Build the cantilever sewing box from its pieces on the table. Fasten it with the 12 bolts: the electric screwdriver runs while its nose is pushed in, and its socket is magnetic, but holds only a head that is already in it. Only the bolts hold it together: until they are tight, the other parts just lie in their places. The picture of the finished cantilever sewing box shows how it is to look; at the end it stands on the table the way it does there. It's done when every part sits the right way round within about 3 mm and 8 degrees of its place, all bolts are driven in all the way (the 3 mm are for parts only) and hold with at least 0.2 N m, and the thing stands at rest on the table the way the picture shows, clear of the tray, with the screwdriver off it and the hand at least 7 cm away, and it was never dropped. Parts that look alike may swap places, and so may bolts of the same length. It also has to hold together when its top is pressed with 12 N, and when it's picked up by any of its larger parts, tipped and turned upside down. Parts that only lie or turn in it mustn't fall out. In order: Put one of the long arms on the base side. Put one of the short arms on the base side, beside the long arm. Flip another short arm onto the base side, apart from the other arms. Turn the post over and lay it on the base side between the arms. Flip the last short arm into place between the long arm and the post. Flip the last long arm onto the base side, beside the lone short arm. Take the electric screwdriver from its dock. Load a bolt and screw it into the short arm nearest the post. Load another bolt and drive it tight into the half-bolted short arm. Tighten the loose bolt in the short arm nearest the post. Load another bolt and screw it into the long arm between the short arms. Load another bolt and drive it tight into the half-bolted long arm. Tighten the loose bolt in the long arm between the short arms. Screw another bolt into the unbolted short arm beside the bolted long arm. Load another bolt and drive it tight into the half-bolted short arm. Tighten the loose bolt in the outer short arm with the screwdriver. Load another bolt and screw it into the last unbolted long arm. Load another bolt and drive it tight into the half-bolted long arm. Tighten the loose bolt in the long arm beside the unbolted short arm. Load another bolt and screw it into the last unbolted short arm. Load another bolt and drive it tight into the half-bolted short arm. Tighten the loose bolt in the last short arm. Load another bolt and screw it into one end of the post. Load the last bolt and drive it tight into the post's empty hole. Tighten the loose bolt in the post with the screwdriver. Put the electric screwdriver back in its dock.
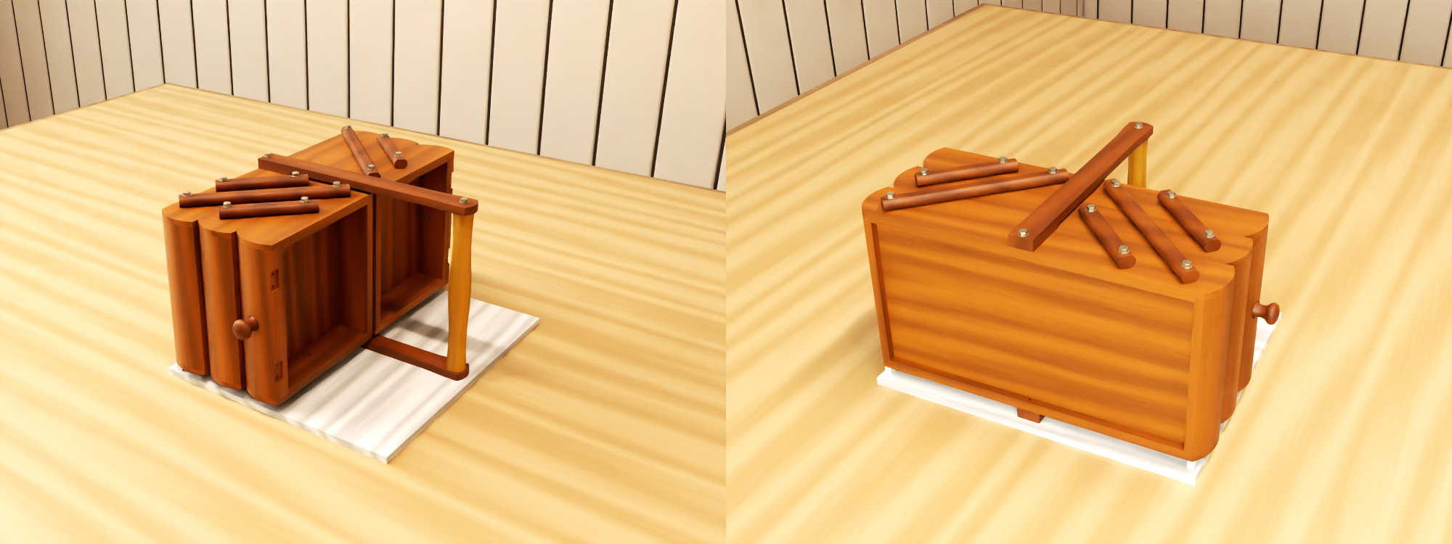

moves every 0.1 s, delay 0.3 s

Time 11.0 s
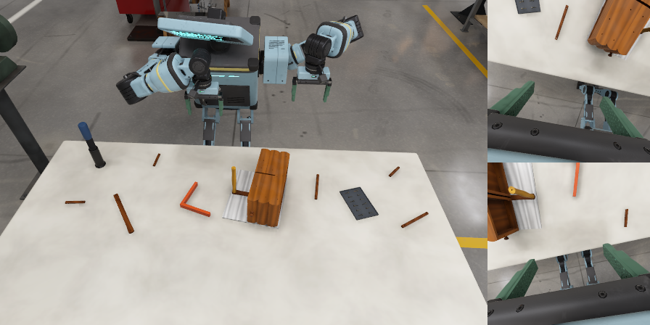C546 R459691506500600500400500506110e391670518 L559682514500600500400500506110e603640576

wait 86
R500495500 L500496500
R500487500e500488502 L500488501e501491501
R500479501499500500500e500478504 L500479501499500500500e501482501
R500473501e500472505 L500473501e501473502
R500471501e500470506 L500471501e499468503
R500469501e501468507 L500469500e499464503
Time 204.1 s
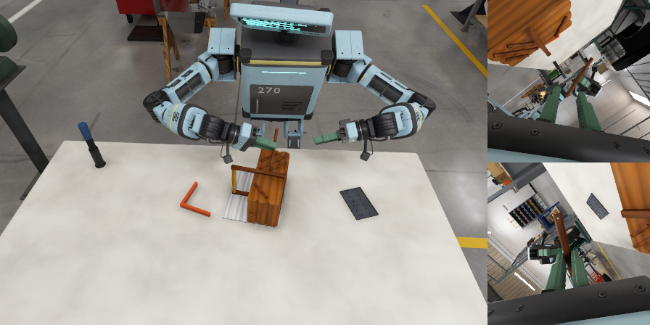C546 R521684448591540496464586536011e417680503 L556679452409540504466429438028e660680501

R495524495486484527500 L546516514498500466500
R495525496488483527500 L548516515499501466500
R495524495490482527500 L550514515499501467500
R495525495492480527500 L548513515499500471500
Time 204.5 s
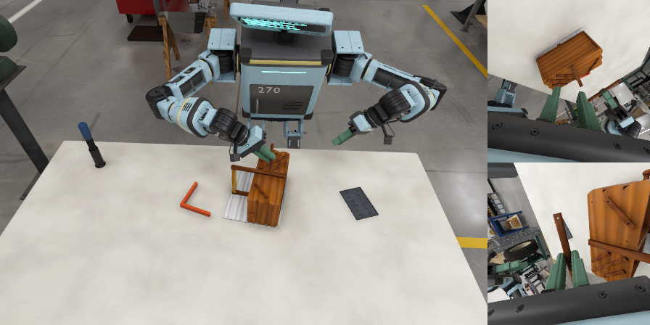C546 R520695446569573497428569506011e423670496 L576686458439579502437452439028e665667505

R495525495494480527500e533485483 L544512514499500475500
R496528496496480526500 L535510512500501482500
R496530495498480525500 L525507509500501488500
R497528496499486517500 L513504505
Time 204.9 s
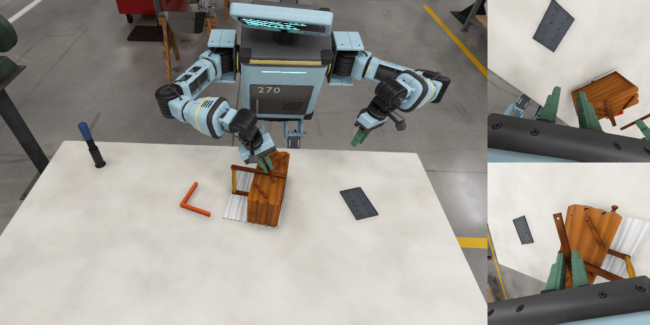C546 R517706444536593498410534474011e434664488 L597693464481598500422485439028e667662507

R498523497499493508500 L504502501500500498500
R499515499
hold
hold
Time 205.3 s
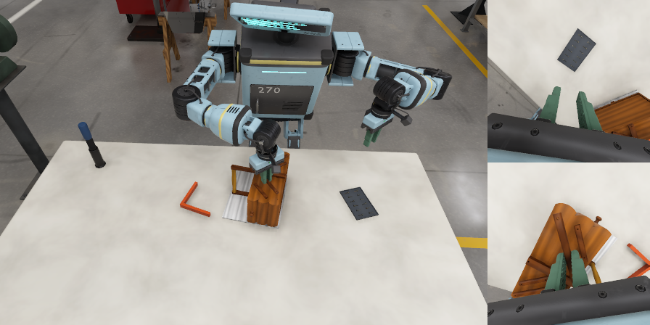C546 R516718442503600500414502449011e448662482 L609696468500600499420500440028e670662511

hold
hold
hold
hold
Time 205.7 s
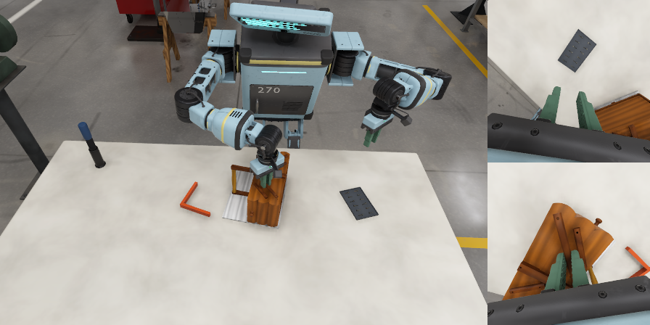C546 R515722441500600499415500447011e449663482 L609696468501600499420500440028e670662511

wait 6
R502502501501500501500
R503503502
R504504502
R503504502
R503504502
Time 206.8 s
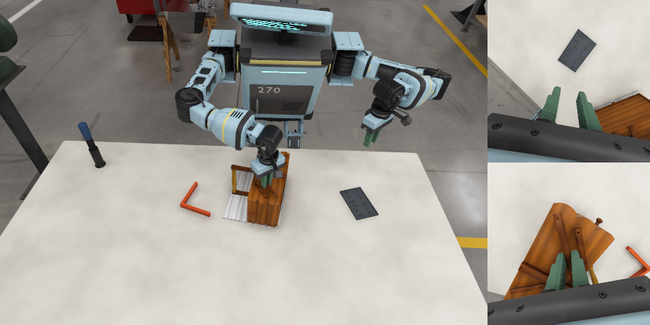C546 R516723442500600500415500447011e450663482 L609696468501600499420500440028e670662510

R502504501
R501505501
R500505500500501500500
R500504500
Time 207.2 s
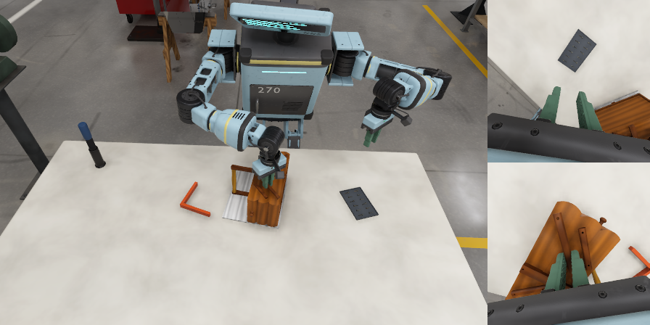C546 R517724443500600500415500447011e451664481 L609696468501600499420500440028e670662510

R500503500
R500502500
R500502500
R500502500
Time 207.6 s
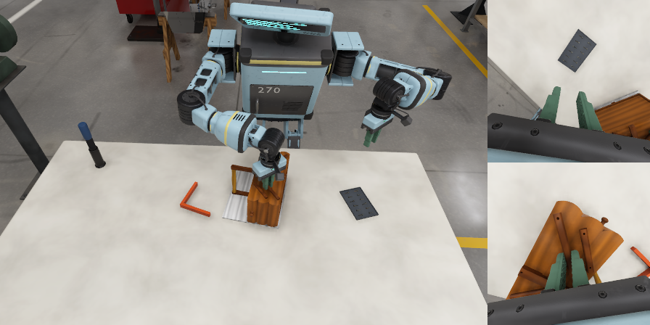C546 R517726443500600500415500448011e451665481 L609696468501600499420500440028e670662510

R500502500
R500502500e500497500
R500502500
R500500500
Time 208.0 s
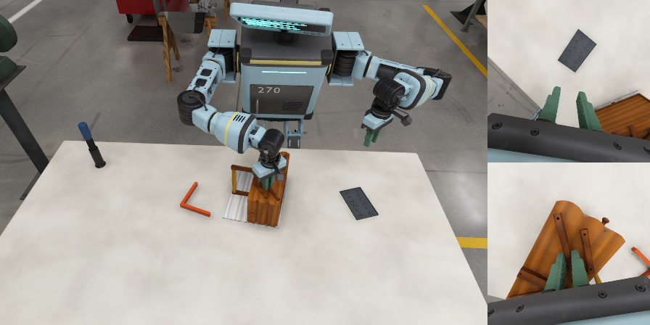C546 R517727443500600500415500448011e451666481 L609696468501600499420500440028e670662510

hold
hold
hold
hold
hold
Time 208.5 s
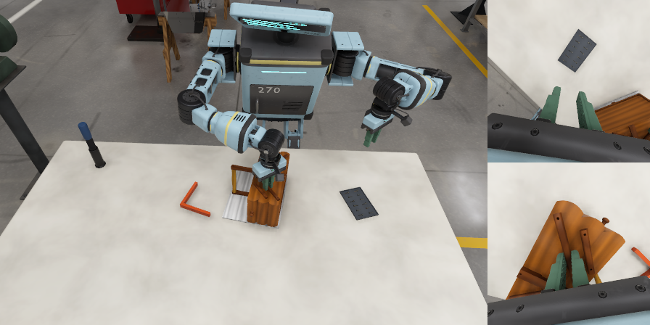C546 R517727443500600500415500448011e451665481 L609696468501600499420500440028e670662510

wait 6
R500500500500500500506
hold
hold
hold
hold
hold
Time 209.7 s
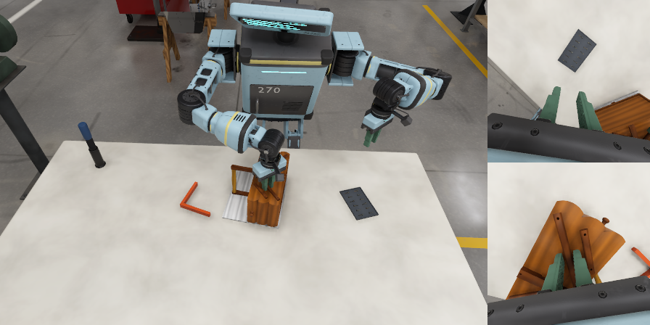C546 R517727443500600500415500448017e451665481 L609696468501600499420500440028e670662511

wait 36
R500496500 L501496498
R500489500 L501492495500500500496
R496485501 L502502489500503500500
R490485503 L504521483500508500496
R480486507 L505534480500513500500
R470486511 L505538480500516500496
R461488515 L504538482500516500500
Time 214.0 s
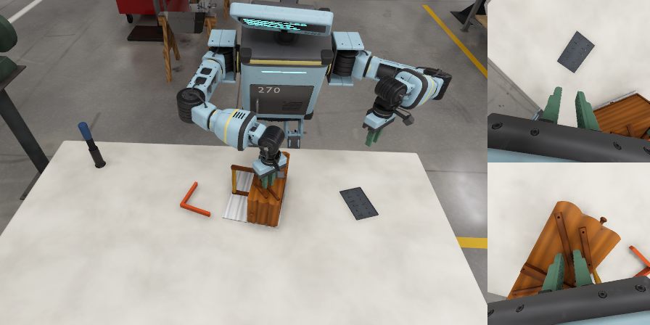C546 R517723443500600500415500448017e450663482 L609695465501600499419500441024e669661509

R456490516500500500504 L505536484500514500496
R453491517 L504530488500511500500
R453492517 L503524491500507500497
R453492517501501500500 L501514495
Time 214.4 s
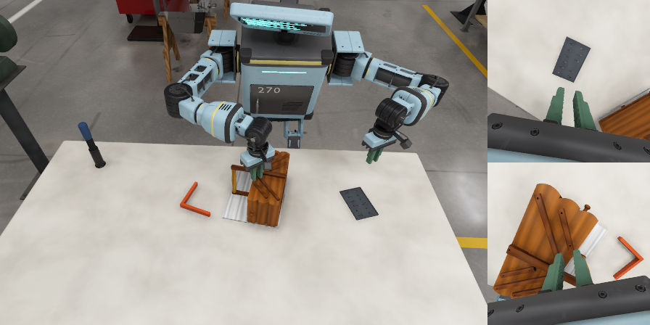C546 R505717447500600500415500448017e438661486 L612711457500600500408500460017e668667508

R453493517501501500505e463495531 L500505498499501500500
R453493517 L500501500
R453493518500501500505
R453494517
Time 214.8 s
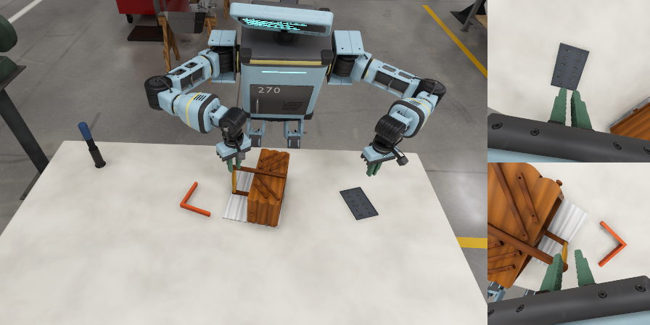C546 R484714455500600500414500448021e420660497 L613721453500600500404500470009e667671507

R453494517500501500506 L500499500
R453495517
R453494517501500501506
R453495517501501501500
